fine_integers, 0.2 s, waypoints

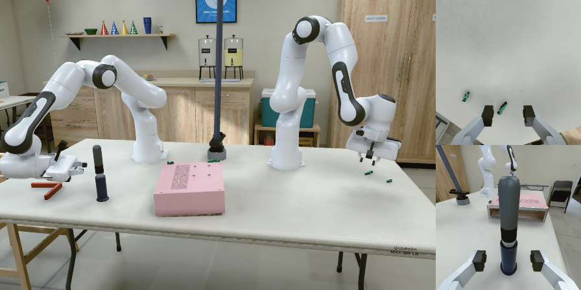R 578 -426 138, -33 94 -9, 94 33 0, 59. L 239 697 103, -10 -13 -99, -29 -95 15, 40. Camera 1748 316 617, -94 -17 -29, -17 99 -1
57778,-42625,13808,-10098,-14215,-9274,5916,23933,69673,10338,29637,-4481,-1258,3955

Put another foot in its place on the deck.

57782,-42618,13816,-10097,-14217,-9271,5916,21800,71348,9931,29935,-2098,-1502,3955
